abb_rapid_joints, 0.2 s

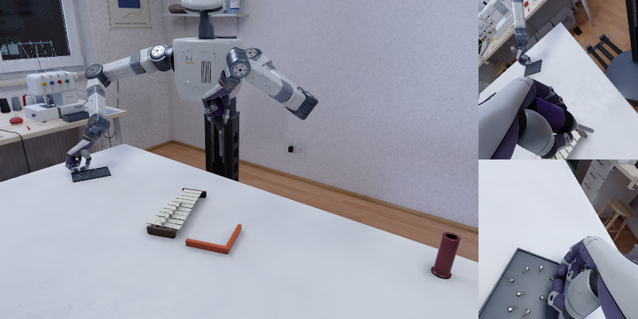R joints 43 70 -80 106 15 -52 120, 509 -391 9, 22 22 -95, 70 -71 0, 0, tips 17 36 106, 18 58 108, 6 44 74, -10 40 66, -21 39 60. L joints 55 52 -34 107 106 -103 -53, 445 233 291, 1 5 -100, 26 96 5, 28, tips 16 -22 124, 24 -66 125, 7 -64 125, -10 -43 56, -22 -41 51. Torso joints 705. Base. Camera 1510 714 617, -87 -33 -38, -36 93 1
T_ROB_R: MoveAbsJ [42.7,70.5,-80.4,106.3,15.3,-52.4,120.4], vmax, fine, tool0;
T_ROB_R: g_MoveTo 0.0;
T_ROB_R: Set_thumb [17.4,36.3,106.4];
T_ROB_R: Set_index [18.4,57.7,107.9];
T_ROB_R: Set_middle [6.4,43.5,73.9];
T_ROB_R: Set_ring [-9.9,40.2,66.1];
T_ROB_R: Set_little [-21.1,39.3,59.8];
T_ROB_L: MoveAbsJ [54.9,51.7,-34.0,106.7,106.4,-102.5,-52.8], vmax, fine, tool0;
T_ROB_L: g_MoveTo 27.8;
T_ROB_L: Set_thumb [15.6,-22.1,123.9];
T_ROB_L: Set_index [24.5,-65.6,125.5];
T_ROB_L: Set_middle [6.7,-64.3,125.2];
T_ROB_L: Set_ring [-9.9,-43.0,55.6];
T_ROB_L: Set_little [-21.6,-41.4,50.7];
Set_torso [705.1];
Set_base [0.0,0.0,0.0];

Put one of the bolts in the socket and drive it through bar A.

T_ROB_R: MoveAbsJ [42.3,69.7,-80.4,105.5,14.7,-52.1,120.8], vmax, fine, tool0;
T_ROB_R: Set_thumb [17.3,36.2,106.0];
T_ROB_R: Set_index [18.0,57.9,107.6];
T_ROB_R: Set_middle [6.4,43.6,73.6];
T_ROB_R: Set_ring [-9.7,40.3,66.0];
T_ROB_R: Set_little [-20.8,39.3,59.9];
T_ROB_L: MoveAbsJ [55.0,51.7,-34.0,106.7,106.5,-102.6,-52.7], vmax, fine, tool0;
T_ROB_L: g_MoveTo 12.8;
T_ROB_L: Set_thumb [18.3,-54.2,112.9];
T_ROB_L: Set_index [21.4,-49.6,120.4];
T_ROB_L: Set_middle [5.3,-47.3,117.5];
T_ROB_L: Set_ring [-10.3,-42.6,55.8];
T_ROB_L: Set_little [-21.1,-41.1,51.3];
Set_base [0.0,0.2,0.0];
